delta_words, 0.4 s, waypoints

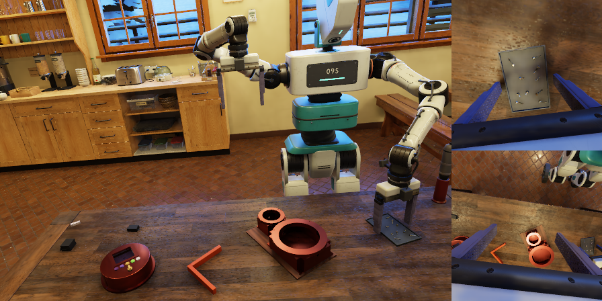R 33 282 1061, 0 100 0, 100 0 -3, 128. L 504 697 842, 1 100 0, 96 -1 27, 114. Base. Camera 718, -4 40 92, 100 10 0

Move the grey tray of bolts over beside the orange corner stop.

R right 0 L down 9 tipaway 0
